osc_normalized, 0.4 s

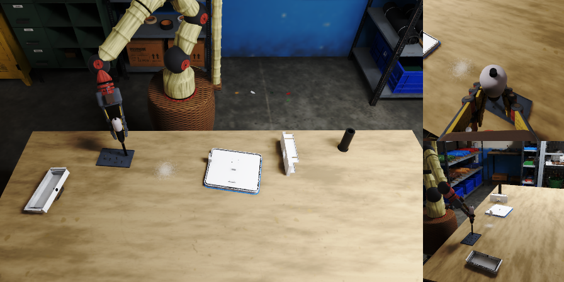R 465 -204 914, 56 23 -80, 41 -91 2, 29. Base. Camera 1373 171 1893, -66 0 -75, 0 100 0

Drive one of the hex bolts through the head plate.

[-0.071, 0.045, -0.001, 0.010, -0.011, 0.430, 1.00, 0.000, 0.000, 0.000]
